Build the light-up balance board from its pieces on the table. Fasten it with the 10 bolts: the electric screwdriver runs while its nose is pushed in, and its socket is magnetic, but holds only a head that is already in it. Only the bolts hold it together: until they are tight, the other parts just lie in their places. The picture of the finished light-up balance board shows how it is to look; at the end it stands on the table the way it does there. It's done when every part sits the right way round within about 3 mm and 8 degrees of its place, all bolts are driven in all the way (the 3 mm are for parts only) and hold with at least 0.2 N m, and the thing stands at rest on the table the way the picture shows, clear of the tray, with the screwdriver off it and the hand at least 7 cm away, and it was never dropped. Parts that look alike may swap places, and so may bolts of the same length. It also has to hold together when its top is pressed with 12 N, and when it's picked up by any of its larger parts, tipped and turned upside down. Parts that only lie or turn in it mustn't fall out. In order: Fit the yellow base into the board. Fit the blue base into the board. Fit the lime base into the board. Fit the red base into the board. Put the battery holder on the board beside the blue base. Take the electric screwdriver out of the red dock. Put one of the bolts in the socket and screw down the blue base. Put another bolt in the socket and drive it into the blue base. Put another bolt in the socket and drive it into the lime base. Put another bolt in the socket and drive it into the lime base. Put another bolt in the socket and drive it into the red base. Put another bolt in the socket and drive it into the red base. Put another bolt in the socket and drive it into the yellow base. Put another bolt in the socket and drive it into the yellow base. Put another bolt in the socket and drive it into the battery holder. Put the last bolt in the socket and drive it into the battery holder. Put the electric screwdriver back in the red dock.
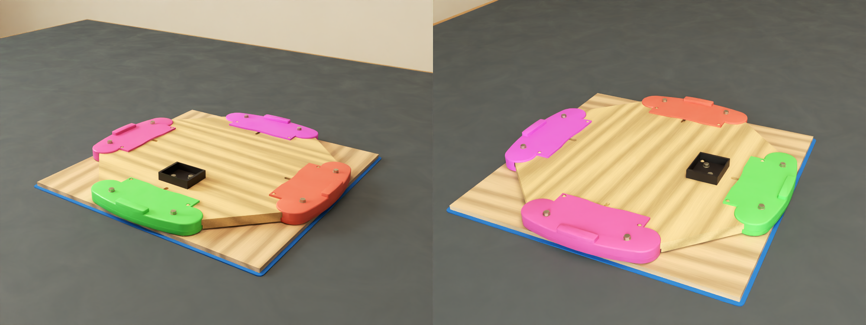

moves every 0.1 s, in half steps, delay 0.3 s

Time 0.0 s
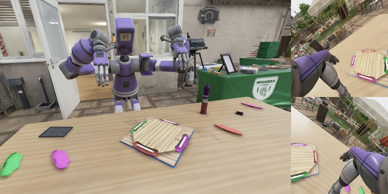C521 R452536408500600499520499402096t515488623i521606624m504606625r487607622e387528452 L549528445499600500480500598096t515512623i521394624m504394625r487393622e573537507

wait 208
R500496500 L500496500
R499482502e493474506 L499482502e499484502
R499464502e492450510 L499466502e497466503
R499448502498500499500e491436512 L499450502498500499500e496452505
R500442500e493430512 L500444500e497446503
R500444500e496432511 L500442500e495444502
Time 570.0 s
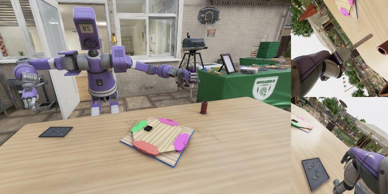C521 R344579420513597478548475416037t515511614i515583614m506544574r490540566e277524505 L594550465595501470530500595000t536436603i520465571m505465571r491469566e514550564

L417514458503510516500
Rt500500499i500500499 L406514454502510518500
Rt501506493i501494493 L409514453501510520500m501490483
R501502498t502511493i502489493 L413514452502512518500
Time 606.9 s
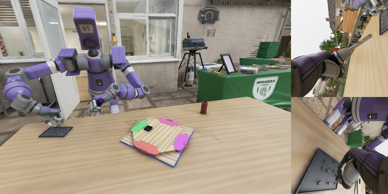C521 R369605417547580462551510585000t517536606i518558608m507544570r490540565e292538465 L440580401514558419569552549000t536435602i520464571m506465570r491469566e499581507

R495494473525558514500m500500502 Lm500490485
R495494473526558512500m500500502
R493496474527556508500
R492494471526558504500
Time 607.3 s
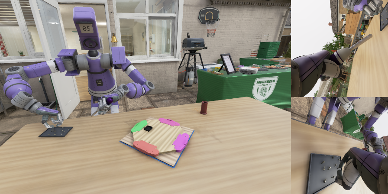C521 R367605412522590462580506560002t517535606i518559608m506544572r490540566e293535464 L446579401510555417570555546000t536435602i520464571m506465570r491469566e503578510

R490496471528560500500
R490496471529560498500e506488489
R490496471529560496500
R490496471529560496500
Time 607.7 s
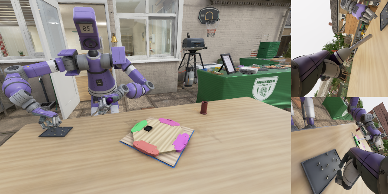C521 R365604407504597474597502523002t517535606i518560608m506543574r490540566e294534462 L446579401511555417570555546000t536435602i520464571m506466570r491469566e503578510

R491496478522548498500
R493498485515532499500 Lm500490486r499488486
R496498492509518499500 Li502492484
hold
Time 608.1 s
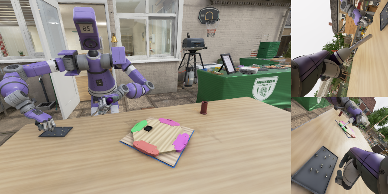C521 R362603402499600495598500481002t517535606i518560608m506543574r490540566e295532460 L446579401511555417570555546000t536435602i520464571m506466570r491469566e503579510

hold
hold
hold
hold
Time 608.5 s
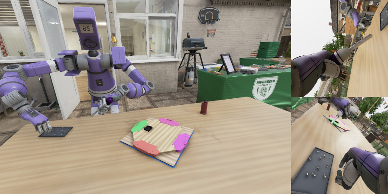C521 R362603400499600500595501470002t517535606i518560608m506543574r490540566e296532460 L446579401511555417570555546000t536435602i520464571m506465570r491469566e503579510

hold
Lt497491494
hold
hold
hold
hold
hold
hold
hold
hold
hold
Lt498491495m499490486
hold
hold
hold
Lr500488486
Lm500490486
hold
hold
Lt498491493r499488486
hold
Lm501490486
Lt498491494
hold
hold
hold
Lt498491495
hold
Lr498488486
Lm500490486
Lt497491494
hold
hold
hold
hold
hold
Lm499489486r499488486
hold
hold
hold
hold
hold
Lm500489486
hold
hold
hold
Lm501490486
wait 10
Lm500489486r500488486
hold
hold
hold
Lr499488486
hold
hold
Lm499490486
R496502509498504499500
R490506520496510499500
R481514540494520498500 Lr498488486
R476520557491530496500
R478522558491530495500
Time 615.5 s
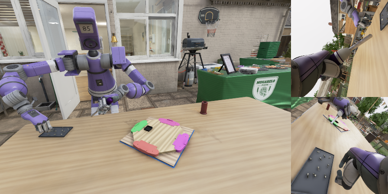C521 R361604402500600499594500467002t517535606i518560608m506543574r490540566e294532462 L446579401511555417570555546000t536435602i520464571m505465570r491469566e503579510

R484520543493522495500
R490518522497512497500
R496514509 Lm500490486
R499508502
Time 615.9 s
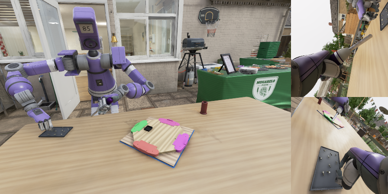C521 R357608412502600493587495450002t517535606i518560608m506543574r490540566e286531473 L446579401511555417570555546000t536435602i520464571m505465570r491469566e503579510

R500504500 Lr499488486
Li502492485m501489486
hold
hold
